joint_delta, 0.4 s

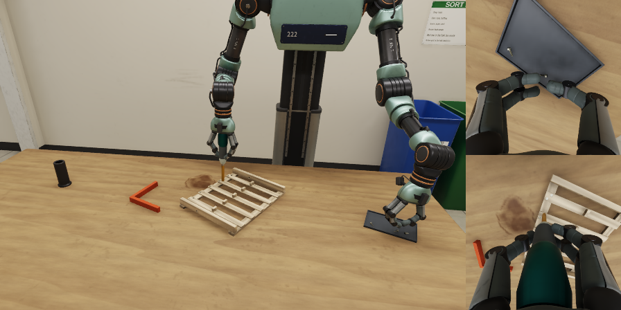R joints -20 18 118 16 -96 -74, 312 -302 131, 2 -2 -100, 13 99 -1, 21, tips 0 -20 145, 12 20 146, -12 17 146. L joints 20 9 55 19 -73 -86, 521 278 28, 7 -17 -98, -20 96 -18, 8, tips 0 13 129, 12 -12 130, -12 -12 131. Torso joints 864. Base. Camera 1306 -138 605, -90 -11 -43, -13 99 1

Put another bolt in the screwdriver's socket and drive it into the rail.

R499498493499505498485t500524489i500481493m500485494 L495492498489525335501t500500500i500499500m500500500 B500500500
